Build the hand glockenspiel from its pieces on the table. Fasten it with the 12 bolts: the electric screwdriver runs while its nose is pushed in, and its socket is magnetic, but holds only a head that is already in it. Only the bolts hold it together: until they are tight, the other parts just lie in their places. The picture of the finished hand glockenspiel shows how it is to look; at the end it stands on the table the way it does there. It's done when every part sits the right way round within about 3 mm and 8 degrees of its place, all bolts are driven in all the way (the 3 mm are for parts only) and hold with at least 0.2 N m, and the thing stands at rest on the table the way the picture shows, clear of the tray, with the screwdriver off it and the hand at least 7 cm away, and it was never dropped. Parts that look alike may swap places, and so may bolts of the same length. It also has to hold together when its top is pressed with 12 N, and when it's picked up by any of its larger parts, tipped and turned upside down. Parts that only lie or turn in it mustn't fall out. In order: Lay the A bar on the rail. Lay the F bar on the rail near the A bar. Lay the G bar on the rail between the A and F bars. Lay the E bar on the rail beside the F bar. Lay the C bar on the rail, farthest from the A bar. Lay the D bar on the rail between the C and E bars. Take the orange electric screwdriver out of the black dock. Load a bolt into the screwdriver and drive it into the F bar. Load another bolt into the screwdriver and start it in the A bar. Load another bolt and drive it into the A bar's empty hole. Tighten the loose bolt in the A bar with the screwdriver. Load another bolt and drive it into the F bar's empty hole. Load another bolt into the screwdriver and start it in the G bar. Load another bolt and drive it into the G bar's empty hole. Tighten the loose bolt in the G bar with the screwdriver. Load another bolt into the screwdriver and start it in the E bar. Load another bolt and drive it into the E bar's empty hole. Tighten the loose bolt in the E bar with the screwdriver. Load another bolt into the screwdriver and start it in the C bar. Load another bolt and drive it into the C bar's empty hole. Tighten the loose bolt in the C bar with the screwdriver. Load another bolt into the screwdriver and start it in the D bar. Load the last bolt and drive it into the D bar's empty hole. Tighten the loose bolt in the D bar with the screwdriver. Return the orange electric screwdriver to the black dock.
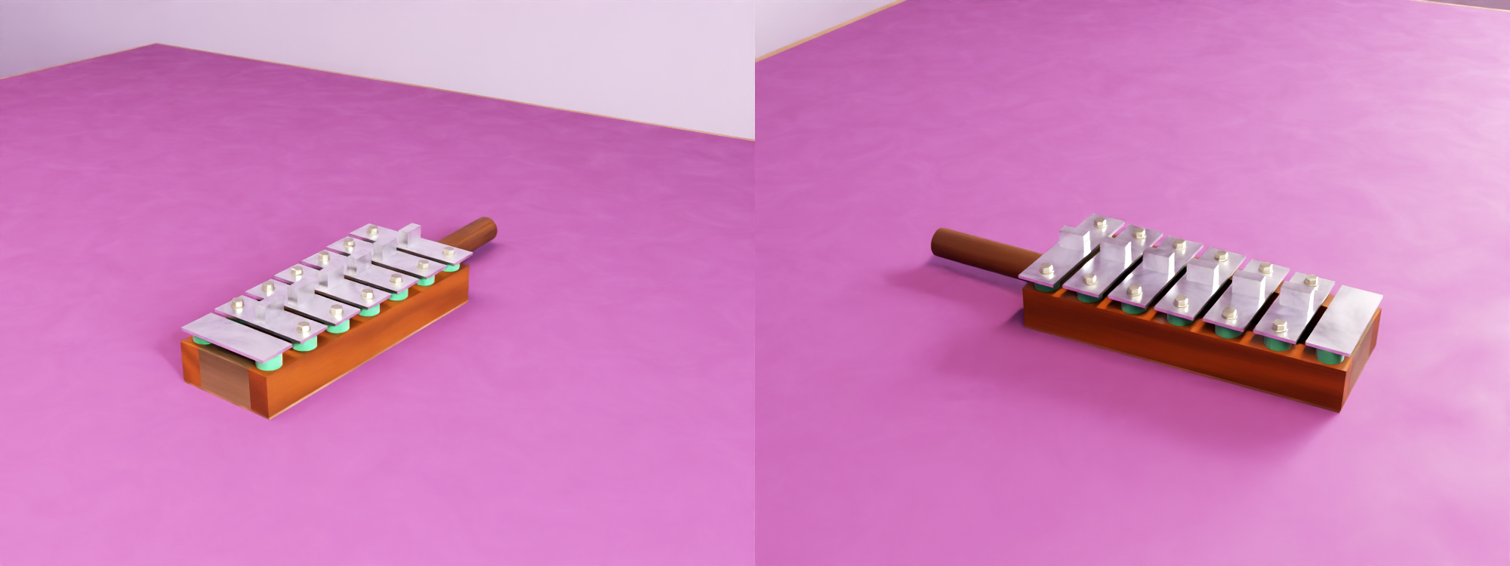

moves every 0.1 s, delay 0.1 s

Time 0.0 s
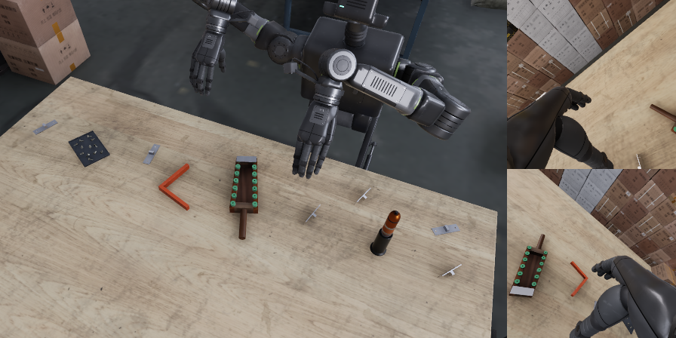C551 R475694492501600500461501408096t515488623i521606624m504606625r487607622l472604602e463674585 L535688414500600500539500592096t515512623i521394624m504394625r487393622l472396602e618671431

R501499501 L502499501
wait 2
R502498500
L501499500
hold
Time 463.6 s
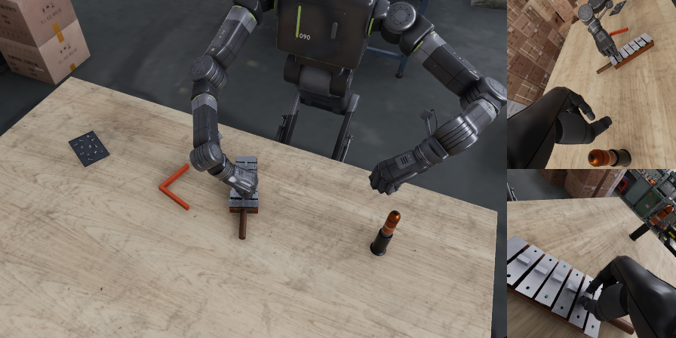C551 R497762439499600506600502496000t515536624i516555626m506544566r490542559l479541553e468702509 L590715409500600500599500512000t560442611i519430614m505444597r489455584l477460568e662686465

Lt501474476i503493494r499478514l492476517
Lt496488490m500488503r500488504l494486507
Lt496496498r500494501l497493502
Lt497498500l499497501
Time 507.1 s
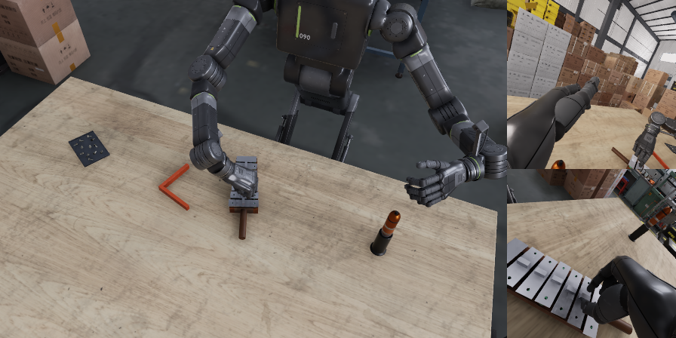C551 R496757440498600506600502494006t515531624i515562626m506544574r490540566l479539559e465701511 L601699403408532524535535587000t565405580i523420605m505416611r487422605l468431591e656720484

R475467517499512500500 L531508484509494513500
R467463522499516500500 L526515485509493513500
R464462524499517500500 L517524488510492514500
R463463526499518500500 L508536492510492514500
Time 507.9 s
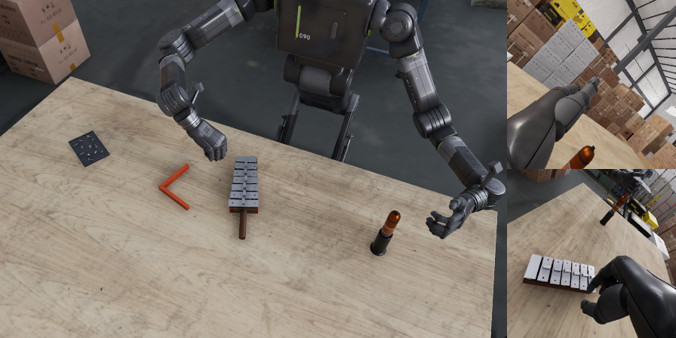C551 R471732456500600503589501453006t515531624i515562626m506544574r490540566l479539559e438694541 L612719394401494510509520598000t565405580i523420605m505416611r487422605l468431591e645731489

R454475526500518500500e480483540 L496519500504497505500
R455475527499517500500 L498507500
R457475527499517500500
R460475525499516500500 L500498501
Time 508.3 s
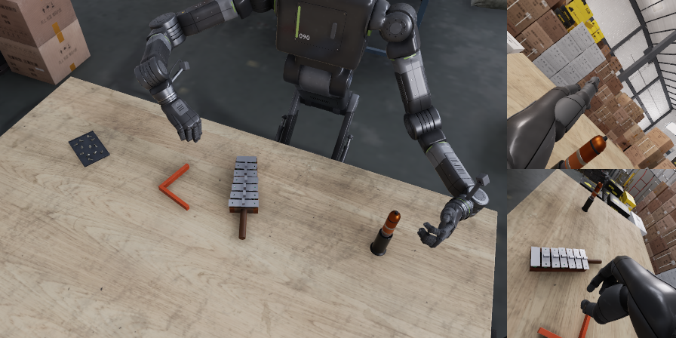C551 R453722467501600502574501433006t515531624i515562626m506544574r490540566l479539559e431687557 L610726394401487506504515599000t565405580i523420605m505416611r487422605l468431591e642733490

R465478521499514500500
R473483516499510500500
R483490510500506500500
R492496505500503500500
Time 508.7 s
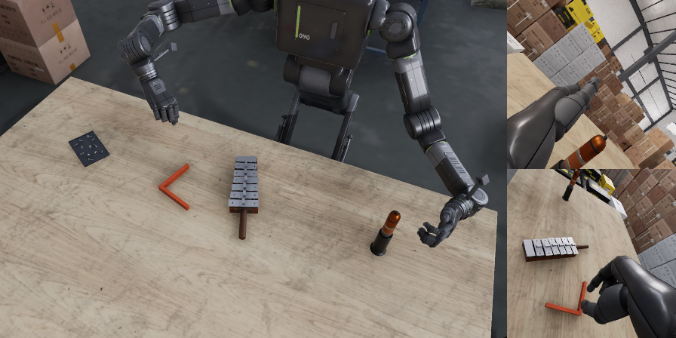C551 R440714474501600500561499421006t515531624i515562626m506544574r490540566l479539559e429683567 L610726394401488506504516599000t565405580i523420605m505416611r487422605l468431591e642733490

R497498502
hold
hold
hold
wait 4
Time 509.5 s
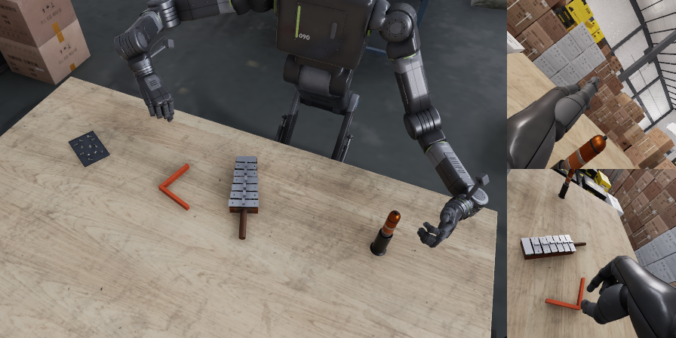C551 R439714475501600500560499420006t515531624i515562626m506544574r490540566l479539559e429683567 L610726394401488506504516599000t565405580i523420605m505416611r487422605l468431591e642733490

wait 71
L500500501
L496502502
L491506502
L483510503
L477512503
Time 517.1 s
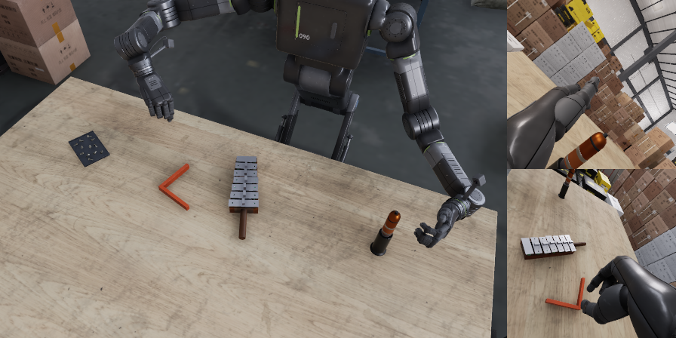C551 R439714475501600500560500420006t515531624i515562626m506544574r490540566l479539559e429683567 L607728395401488506504516599000t565405580i523420605m505416611r487422605l468431591e640734490

L472512504
L470510504500500501500
L470506505
L472502505e489505507
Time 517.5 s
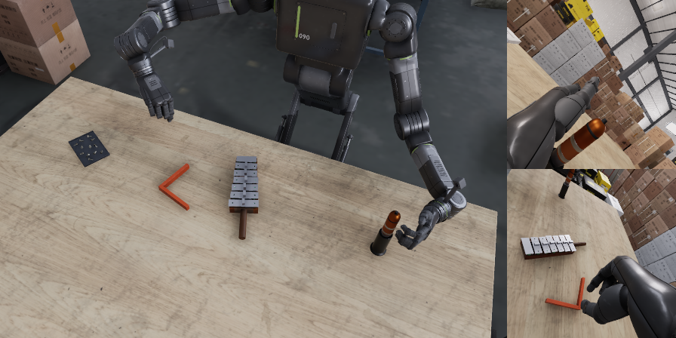C551 R439714475501600500560500420006t515531624i515562626m506544574r490540566l479539559e429683567 L595732396401487506504516599000t565405580i523420605m505416611r487422605l468431591e633737493

L476500506
L482498507
L488499509
L495498509
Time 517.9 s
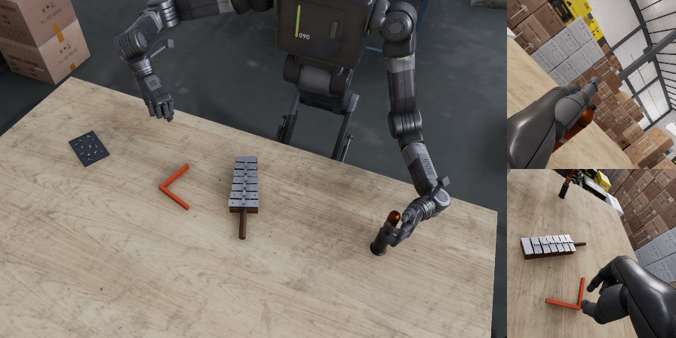C551 R438714475501600500560499420006t515531624i515562626m506544574r490540566l479539559e429682567 L587732399401487506504516599000t565405580i523420605m505416611r487422605l468431591e631739496

L499499509
L501499510
L502499508
L503499507
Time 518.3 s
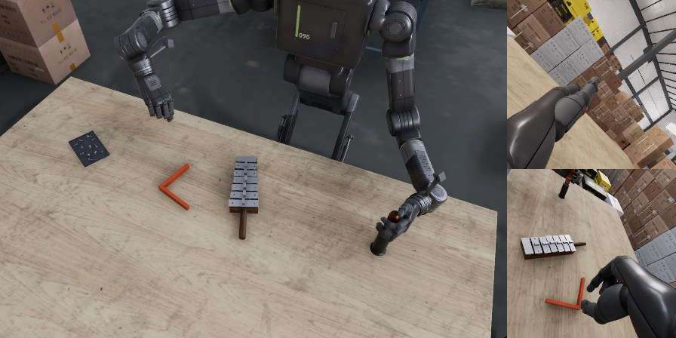C551 R439714475501600500560499420006t515531624i515562626m506544574r490540566l479539559e429682567 L586732403401487506504516599000t565405580i523420605m505416611r487422605l468431591e631741500

L503499505
hold
L501500501
L501500501i500506497m500507497r500507497
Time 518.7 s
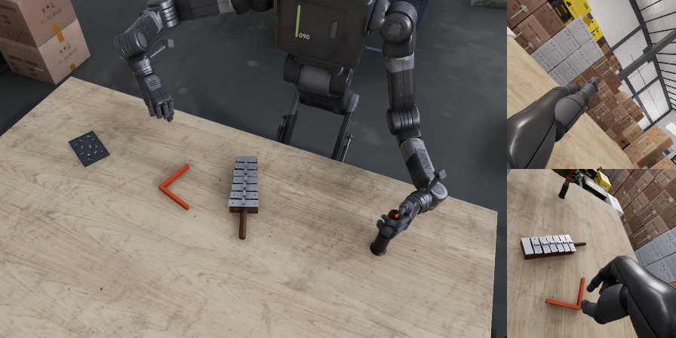C551 R439714475501600500560499420006t515531624i515562626m506544574r490540566l479539559e429682567 L587732404401487506504516599000t565405580i523420605m505416611r487422605l468431591e632741501

Li499513493m500515492r501514492
Li499512493m500514492r501513492
Li499511492m500513491r501512491
Li500509491m500511490r500510490
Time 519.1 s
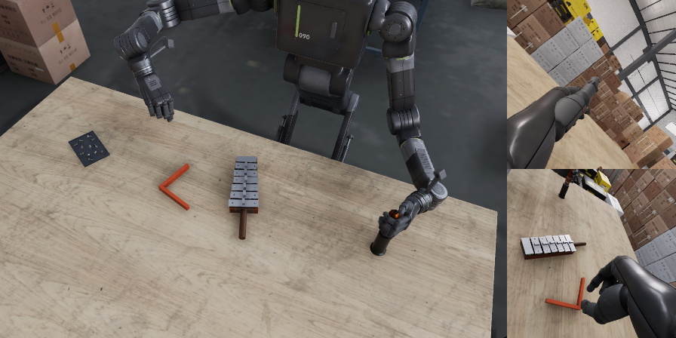C551 R438714475501600500560499420006t515531624i515562626m506544574r490540566l479539559e429682567 L587732404401487506504516599000t565405580i522433597m505432601r488437596l468431591e632741501

Li500509490m500509489r500509490
Li500498502m500508489r500507489
L501499501500500500500m501506489r500500501
Li500501499m501504494r500500499l501504496
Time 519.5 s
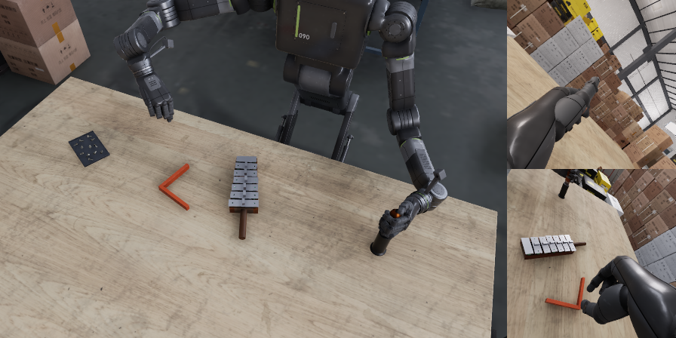C551 R438714475501600500560499420006t515531624i515562626m506544574r490540566l479539559e429682567 L587732404401487507505516599000t565405580i522436595m504443589r488446586l468431591e632741501

Lt499499499i500502498m501501499r500501499l501505496
Lt498498499m500501499r500501498
R501499501 Lt496498499i500502498r500501498l500503498
Lt495498499r500501498l500503498
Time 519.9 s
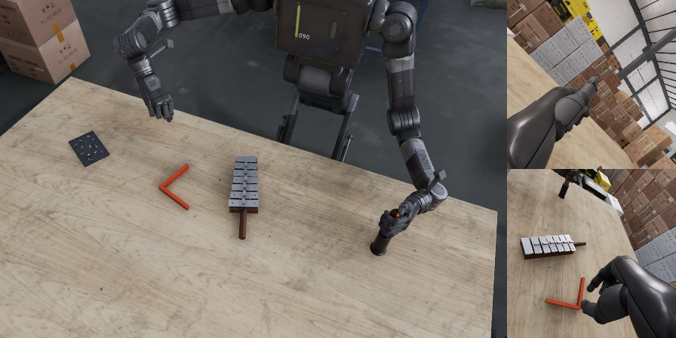C551 R438714475501600500560499420006t515531624i515562626m506544574r490540566l479539559e429682567 L587732404401487507505516599000t563403579i523438593m505444588r488446587l469436587e632741501

L502498501t495498499i500503497m500501498l500503498
L502496501t495498499i500502497m500501498r500501498l500503498
L502493501t496498499
L503489501i500501498m500501498
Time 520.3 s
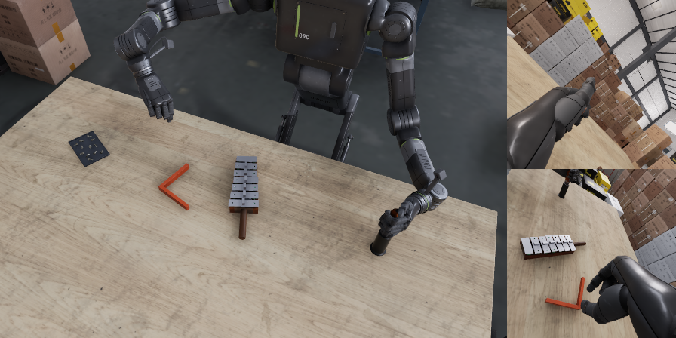C551 R438714475501600500560500420006t515531624i515562626m506544574r490540566l479539559e429682567 L587731404401487507505516599000t556401578i522441590m505445587r488447585l469439585e632741501

L502486502t498499500i500501498m500501498r500501498
L501486502
L500489501i500501498m500501498
L500493500r500501499
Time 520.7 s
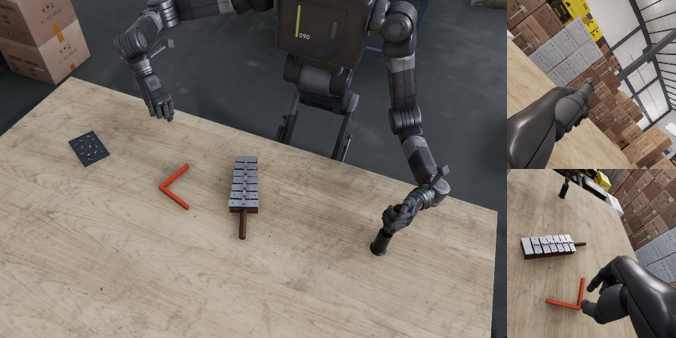C551 R439714475501600500560499420006t515531624i515562626m506544574r490540566l479539559e429682567 L587727404401487506504516599000t555400578i522442589m505447586r488448584l469440585e633740502

Li500501498m500501498
Lr500501498
Li500501498m500501498
hold
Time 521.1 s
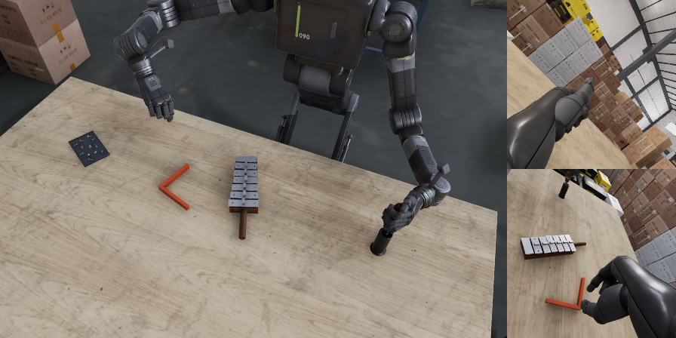C551 R438714475501600500560499420006t515531624i515562626m506544574r490540566l479539559e429682567 L587726404401487506504516599000t555400578i522443588m505448585r488449583l469440584e633740502

Li500501498m500501498r500501498
hold
Li500501498m500501498
Lr500501498
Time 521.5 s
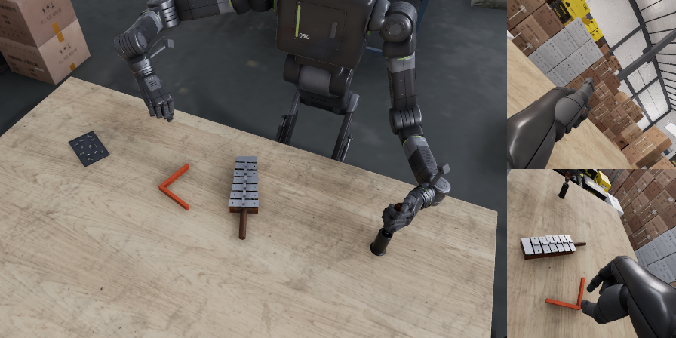C551 R438714475501600500560499420006t515531624i515562626m506544574r490540566l479539559e429682567 L587726404401487506504516599000t555400578i522444587m505449584r488450583l469440584e633740502

Lt503501500i500501498m500501498
L500498501499500499500t505502501
Lt507503501i500501498m500501498r500501498
hold
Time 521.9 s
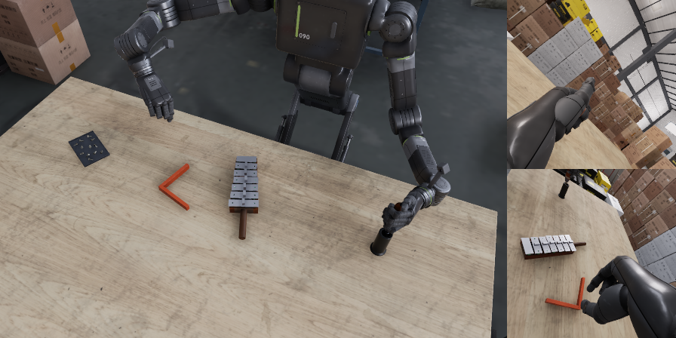C551 R438714475501600500560499420006t515531624i515562626m506544574r490540566l479539559e429682567 L587726404401487506504516599000t560402579i522445586m505451583r488452582l469440584e633740502

Lt502501501i500501498m500501498
Lt497499500
Lt495498499i500501498m500501498r500501498
Lt496498499
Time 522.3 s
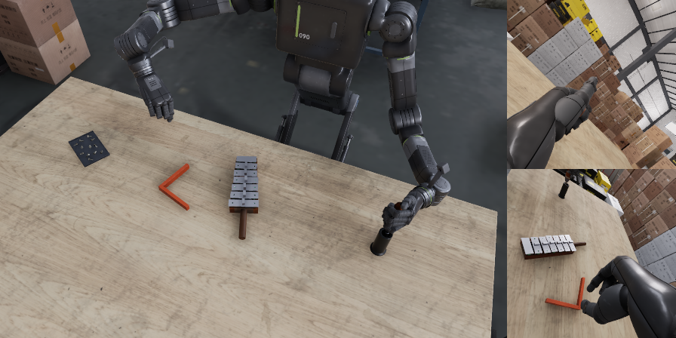C551 R438714475501600500560499420006t515531624i515562626m506544574r490540566l479539559e429682567 L587726404401487506504516599000t560402579i522446585m505452582r488453581l469440584e633740502

Lt497499499i500501498
Lm500501498r500501498
Li500501498
hold
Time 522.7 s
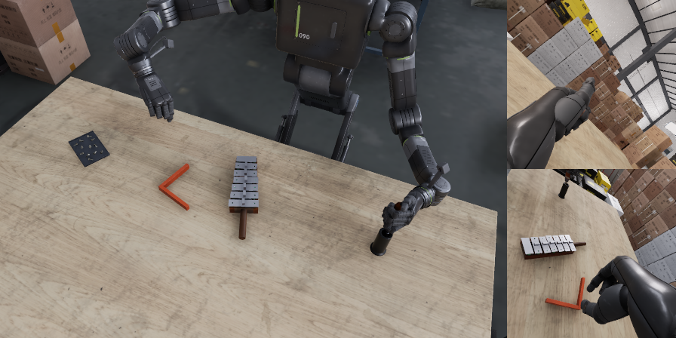C551 R438714475501600500560499420006t515531624i515562626m506544574r490540566l479539559e429682567 L587726404401487506504516599000t557401578i522448584m505453581r488454580l469440584e633740502

Li500501498m500501498
Lr500501498
Li500501498
Lm500501498
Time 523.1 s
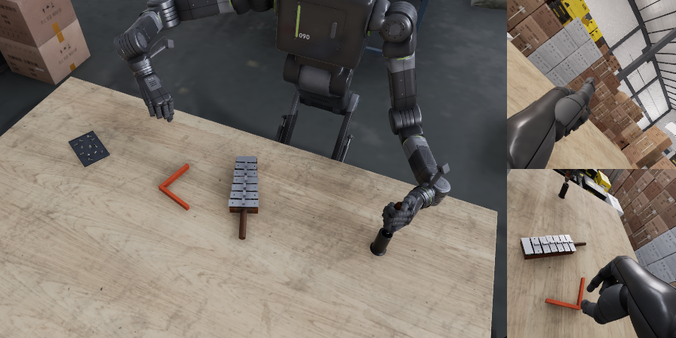C551 R438714475501600500560499420006t515531624i515562626m506544574r490540566l479539559e429682567 L587726404401487506504516599000t557401578i522449584m505454580r488455579l469440584e633740502

Lt501500501i500501498
Lt504501501
Lt506503501i500501498m500501498r500501498
Lt505503501
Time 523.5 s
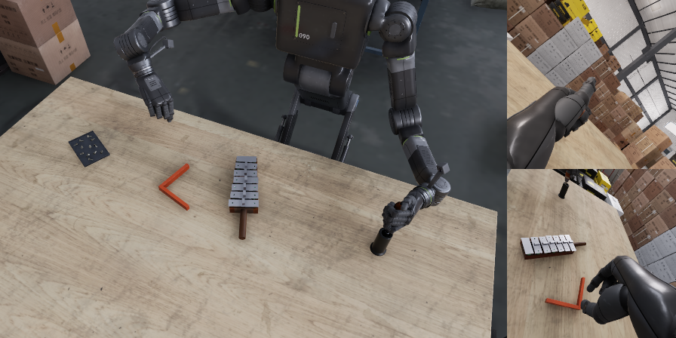C551 R438714475501600500560499420006t515531624i515562626m506544574r490540566l479539559e429682567 L587726404401487507504516599000t561403579i522450583m505455580r488456578l469440584e633740502

Li500501498
Lm500500498
Li500501498m500500498
Lr500500498
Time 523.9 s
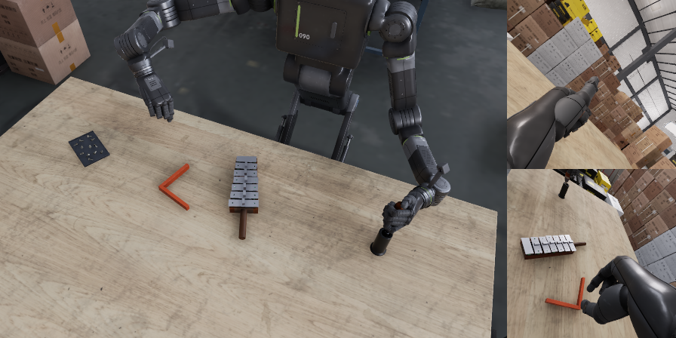C551 R438714475501600500560499420006t515531624i515562626m506544574r490540566l479539559e429682567 L587726404401487506504516599000t564404579i522452582m505456579r488457578l469440584e633740502

Lm500500498
Li500501498
Lm500500498r500500498
Li500500498l501503498
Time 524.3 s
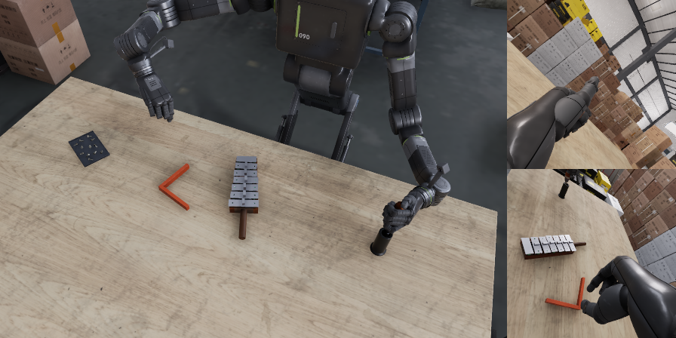C551 R438714475501600500560499420006t515531624i515562626m506544574r490540566l479539559e429682567 L587726404401487506504516599000t564405579i522453581m505457578r488457577l469440584e633740502

L500496500i500500497m500500497r500500498
L500492500501500500500i500501496r500500497l501503497
L499486500501500501500m500500496l500503497
L499481500501500502500i500501496m500501496r500501497l500502499
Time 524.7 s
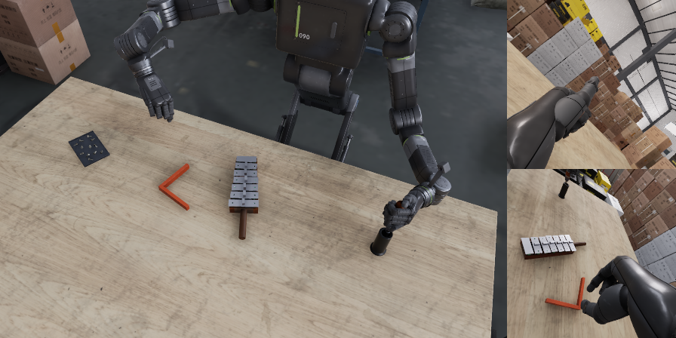C551 R438714475501600500560499420006t515531624i515562626m506544574r490540566l479539559e429682567 L587724404401486506504515599000t564405579i522454579m505458576r488458575l470444581e634740502

L498475499501500503500i500501496m500501496r500501497l500501499
L498472497501500503500i500501496m500501496r500501496l500501499
L497470497501500504500i500501496m500500495
L497470498502500504500i500501496m500500495r500501496l500501499e507497495
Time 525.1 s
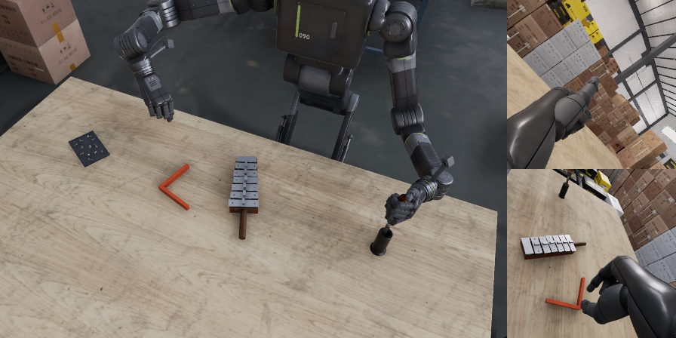C551 R439714475501600500560499420006t515531624i515562626m506544574r490540566l479539559e429682567 L586713403402482506503514599000t564405580i522456578m505460574r488460573l470445580e635739500

L497471499502501504500m500500495l500501499
L498473500501503504500i500501496m500500495r500500496
L502476503501505503500i500501496m500500495r500500496l500501499
L507480506501508502500r500500496l501501499
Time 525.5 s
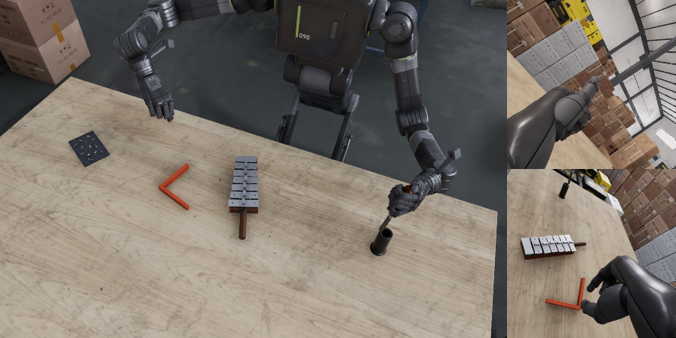C551 R438714475501600500560499420006t515531624i515562626m506544574r490540566l479539559e429682567 L586703403403478509507512599000t565405579i522457576m505462572r488462571l470446579e638738498

L511484509500509501500i500501496m500500495r500500496
L511490509500509501500r500500496l500501499
L509494508500507500500i500501496m500500495l500501499
L505498505500505500500r500500496
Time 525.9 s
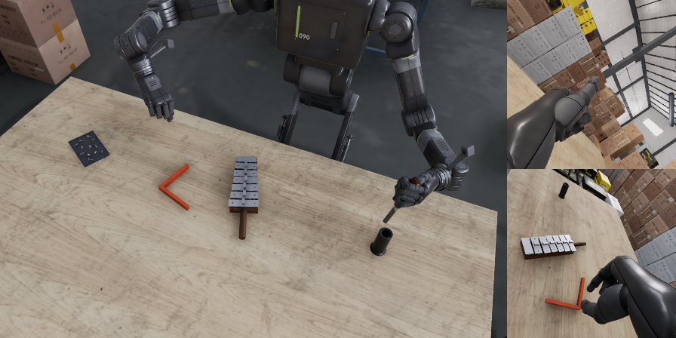C551 R439714475501600500560499420006t515531624i515562626m506544574r490540566l479539559e429682567 L590698406405476520518511598000t564405579i521459575m505463571r488463570l470447578e642735495

Li500501496m500500495l500501499
L501500501r500500496
Li501501496m500500495l500501499
Li501500496r500500496l500501498
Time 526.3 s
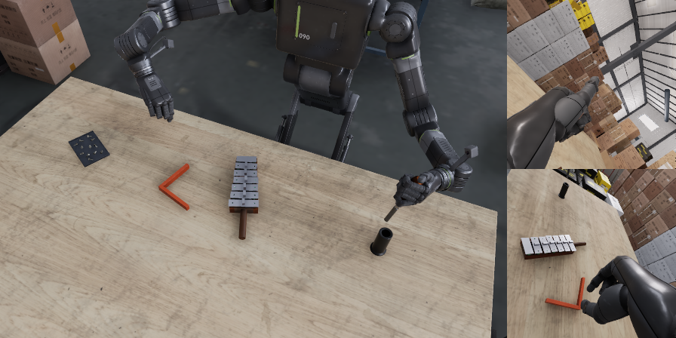C551 R438714475501600500560500420006t515531624i515562626m506544574r490540566l479539559e429682567 L590698407406476522520511597000t565405579i522460574m505464570r489464569l470448577e642735495

hold
Li500500496m500499495r500500496
Ll500501498
Lr500500496
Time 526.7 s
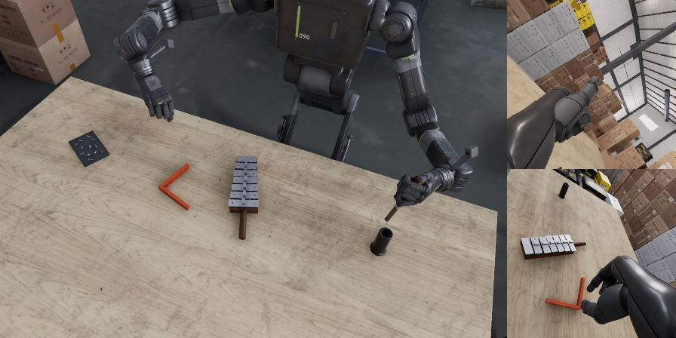C551 R439714475501600500560500420006t515531624i515562626m506544574r490540566l479539559e429682567 L590698407406476522520511597000t565405579i522460574m505464569r489465568l470449576e642735495

Li500500496m500499495
hold
hold
Lm500499496
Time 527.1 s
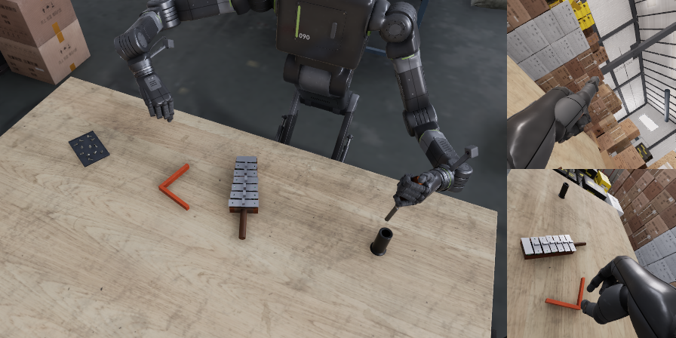C551 R439714475501600500560500420006t515531624i515562626m506544574r490540566l479539559e429682567 L590698407406476522520511597000t565405579i522461573m505465568r489465568l470450576e642735495

hold
Li500500497
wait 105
B500497500
B501489500
B503478500
B504466500
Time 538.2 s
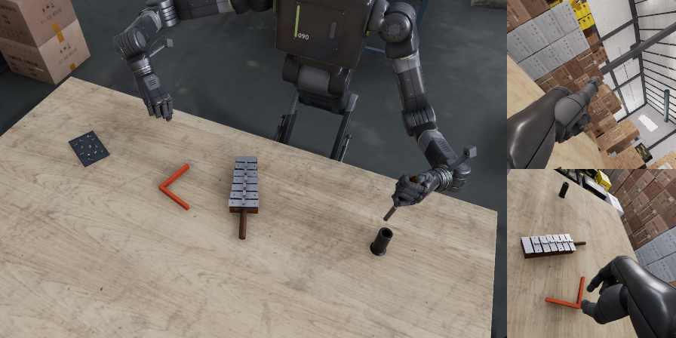C551 R435713476500600500560500420006t515531624i515562626m506544574r490540566l479539559e424682569 L587699408406475522520511597000t565405579i522461573m505465568r489465568l470450576e638735497

B505457500
B505450500
B506444500
B506442500
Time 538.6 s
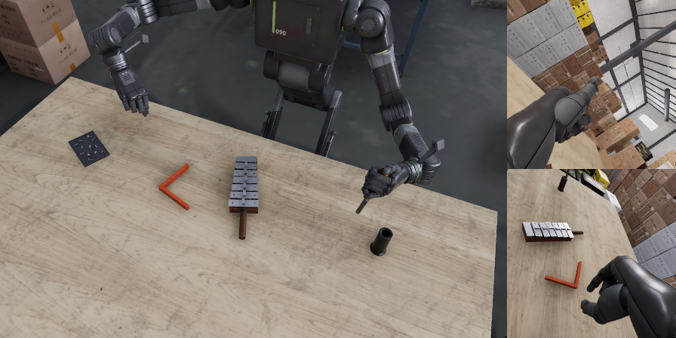C551 R413714483501600500560499420006t515531624i515562626m506544574r490540566l479539559e404682575 L565698415406476522520511597000t565405579i522461573m505465568r489465568l470450576e618735503

B507440500
B506444500
B506448501
B505456501
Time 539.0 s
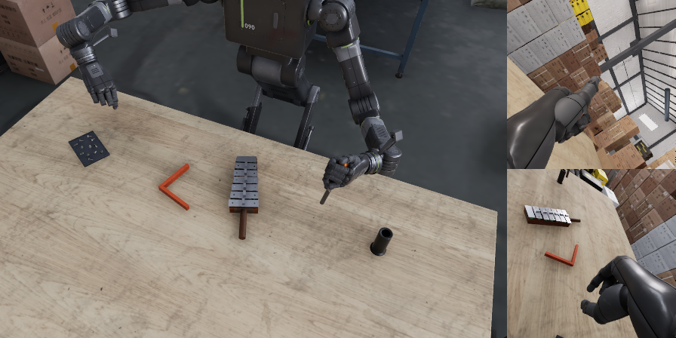C551 R389714491501600500560499420006t515531624i515562626m506544574r490540566l479539559e380682583 L541698423405476522520511597000t565405579i522461573m505465568r489465568l470450576e594735511

B504464500
B502476500
B501487500
hold
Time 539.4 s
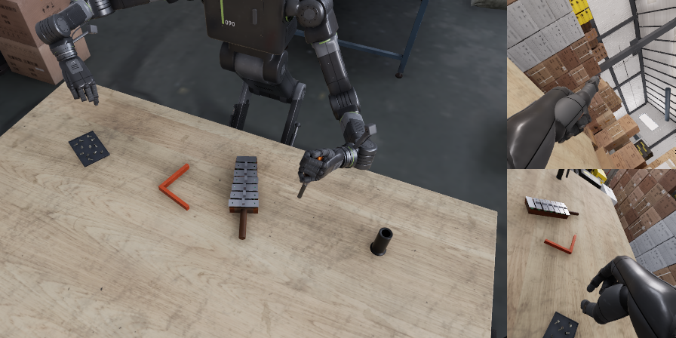C551 R378714494502600500560499420006t515531624i515562626m506544574r490540566l479539559e369682586 L530698426405476522520511597000t565405579i522461573m505465568r489465568l470450576e583735514

hold
hold
L498498501499500499500
hold
